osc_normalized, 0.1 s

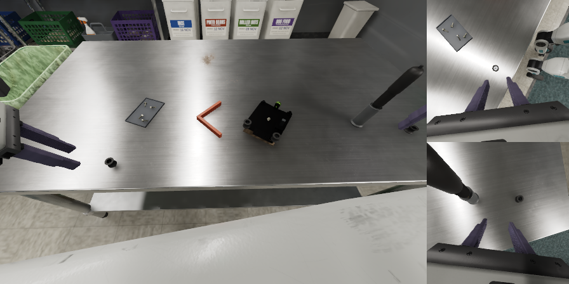R 343 -693 101, 11 -18 -98, -50 -86 10, 63. L 402 326 117, 11 -23 -97, -90 -44 0, 50. Camera 140 -12 482, 55 -9 -83, -17 -99 0

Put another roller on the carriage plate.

[0.044, -0.132, 0.003, -0.022, -0.046, -0.173, 0.02, 0.000, 0.000, 0.000, 0.000, 0.000, 0.000, 0.22]
